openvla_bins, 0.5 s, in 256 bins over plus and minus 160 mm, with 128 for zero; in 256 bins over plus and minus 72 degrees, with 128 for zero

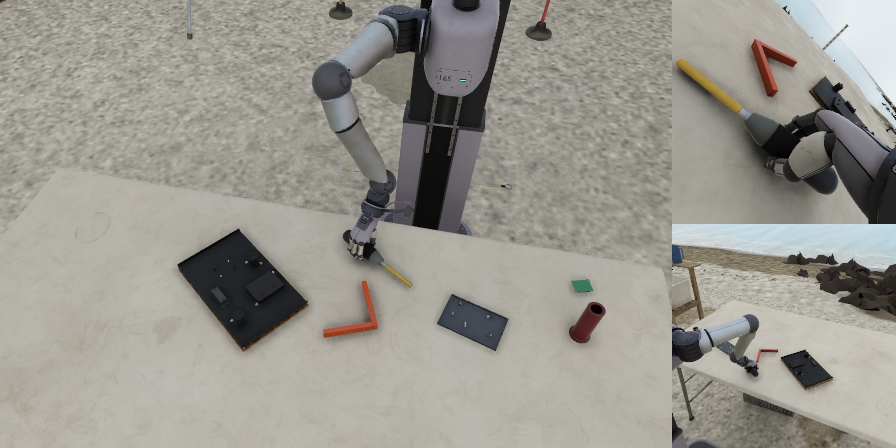R 82 79 1403, 10 71 70, -67 57 -48, 22, tips 12 20 104, 18 57 103, 3 51 104, -10 52 102. Base. Camera 1125, -1 -65 -76

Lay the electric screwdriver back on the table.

128 128 128 128 128 128 13 130 149 122 128 122 127 128 123 126 128 127 129 128 128 128
